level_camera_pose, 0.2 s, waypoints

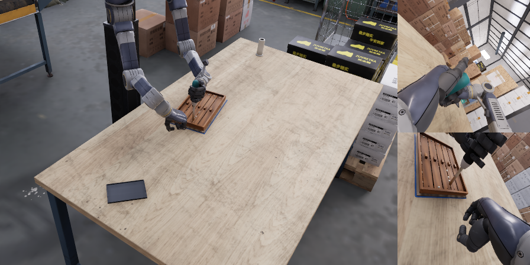R -29 1053 1329, 0 100 0, 88 0 47, 4, tips 18 33 106, 18 61 108, 6 44 75, -10 40 66, -21 39 60. L 8 903 1435, -75 -23 -62, -64 4 77, 0, tips 64 -97 78, 21 -39 84, 5 -31 74, -11 -29 66, -29 -47 76. Base. Camera 1115, 4 62 78, 100 -7 0
R493763582500600500588500547004t500500500i500500500m500500500r500500500l500500500 L502726609425477438436504577000t500500500i500500500m500500500r500500500l500500500 B500500500

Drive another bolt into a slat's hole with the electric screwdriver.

Ri500499500l500500501 L502726609425477438436503577000t500501502i500500494m500498494r500499496l500500498
